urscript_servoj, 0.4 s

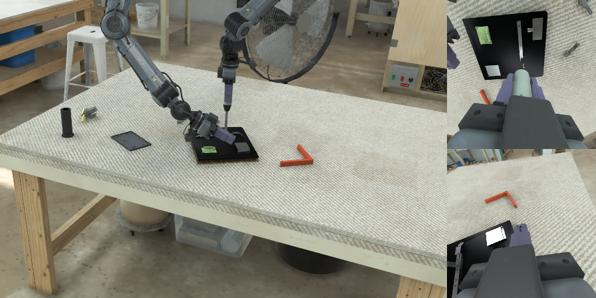R joints 11 28 -53 59 -4 18 26, 479 -140 870, 63 63 -46, 70 -71 0, 2. L joints 70 1 -122 88 -57 -19 43, 319 -15 954, 0 0 -100, -71 71 0, 35. Torso joints 683. Base. Camera 1672 -1291 1663, -65 61 -45, 66 75 6
servoj([0.2007, 0.4892, -0.9304, 1.0352, -0.0739, 0.3198, 0.4504]) # right
rq_move(251) # right
servoj([1.2199, 0.0090, -2.1371, 1.5309, -0.9972, -0.3338, 0.7432]) # left
rq_move(160) # left
set_torso([0.683])
set_base([0.000, 0.000, 0.0000])

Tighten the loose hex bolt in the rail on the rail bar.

rq_move(255) # right
servoj([1.2115, 0.0059, -2.1417, 1.5153, -0.9885, -0.3335, 0.7325]) # left
rq_move(254) # left
